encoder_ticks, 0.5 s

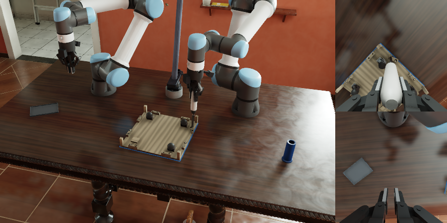R joints -36 -37 125 88 90 -31, 330 -454 275, 0 0 -100, 9 100 0, 11. L joints 21 -19 125 107 89 -29, 330 172 214, 0 0 -100, 77 64 -1, 29. Camera 1724 401 1075, -80 -20 -56, -25 97 1
1634,1628,3472,3053,3073,1693,11,2283,1835,3473,3263,3066,1713,29

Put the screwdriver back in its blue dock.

1634,1628,3471,3053,3073,1693,11,2287,1836,3472,3263,3072,1716,19
